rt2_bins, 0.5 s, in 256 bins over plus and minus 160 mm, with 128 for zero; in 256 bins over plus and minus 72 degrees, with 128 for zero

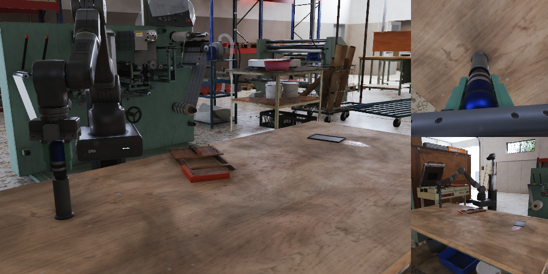R 691 -153 135, -1 0 -100, 20 98 -1, 36. Base. Camera 1676 -71 420, -93 29 -23, 30 95 -1

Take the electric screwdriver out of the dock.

0 128 127 148 128 128 128 194 128 128 128
